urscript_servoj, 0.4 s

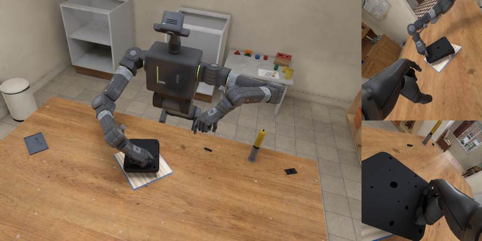R joints 64 14 -55 68 87 -84 -66, 505 3 80, 0 3 -100, -30 95 3, 25, tips 16 19 107, 16 75 107, 6 44 67, -10 41 60, -22 40 54. L joints 101 80 -78 119 113 -70 -20, 382 270 287, 1 -1 -100, -50 86 -2, 52, tips 15 -1 124, 15 -92 125, 7 -44 74, -10 -40 66, -21 -39 59. Torso joints 264. Base. Camera 1322 364 1126, -75 -17 -65, -28 96 7
servoj([1.1112, 0.2414, -0.9649, 1.1834, 1.5247, -1.4575, -1.1449]) # right
rq_move(189) # right
set_thumb([0.016, 0.019, 0.107]) # right
set_index([0.016, 0.075, 0.107]) # right
set_middle([0.006, 0.044, 0.067]) # right
set_ring([-0.010, 0.041, 0.060]) # right
set_little([-0.022, 0.040, 0.054]) # right
servoj([1.7569, 1.3912, -1.3577, 2.0723, 1.9651, -1.2232, -0.3413]) # left
rq_move(117) # left
set_thumb([0.015, -0.001, 0.124]) # left
set_index([0.015, -0.092, 0.125]) # left
set_middle([0.007, -0.044, 0.074]) # left
set_ring([-0.010, -0.040, 0.066]) # left
set_little([-0.021, -0.039, 0.059]) # left
set_torso([0.264])
set_base([0.000, 0.000, 0.0000])

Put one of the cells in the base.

servoj([1.1077, 0.2402, -0.9647, 1.1789, 1.5219, -1.4550, -1.1491]) # right
rq_move(197) # right
set_thumb([0.016, 0.022, 0.106]) # right
set_index([0.017, 0.072, 0.107]) # right
set_little([-0.021, 0.040, 0.054]) # right
servoj([1.7565, 1.3902, -1.3580, 2.0706, 1.9649, -1.2233, -0.3420]) # left
rq_move(116) # left
set_thumb([0.015, 0.000, 0.124]) # left
set_little([-0.021, -0.039, 0.060]) # left
